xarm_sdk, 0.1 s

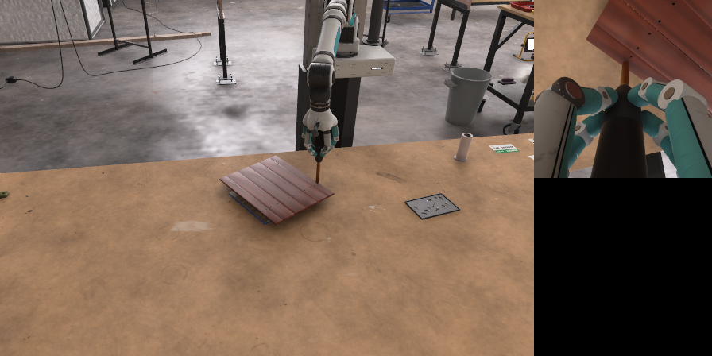R 711 -253 174, -3 6 -100, -97 -23 1, 26, tips 0 -22 146, 21 -7 147, 13 17 146, -12 17 146, -20 -7 146. Base. Camera 1864 -585 864, -82 11 -56, 14 99 0
arm.set_servo_cartesian([710.9, -253.4, 173.6, 179.4, 3.9, -77.0])
arm.set_gripper_position(142)
arm.move_thumb(0.0, -21.7, 146.2)
arm.move_index(20.5, -7.1, 146.6)
arm.move_middle(12.6, 17.0, 146.1)
arm.move_ring(-12.3, 16.7, 145.9)
arm.move_little(-20.0, -6.9, 146.0)
base.move(0.0, 0.0, 0.0)

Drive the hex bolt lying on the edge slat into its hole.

arm.set_servo_cartesian([710.0, -252.2, 167.7, 179.3, 3.9, -77.0])
arm.set_gripper_position(64)
arm.move_thumb(2.0, 2.3, 132.2)
arm.move_index(-12.8, 6.1, 120.8)
arm.move_middle(-3.3, -14.8, 120.1)
arm.move_ring(5.7, -5.4, 127.9)
arm.move_little(8.0, 0.1, 128.0)
base.move(0.0, -0.1, 0.0)
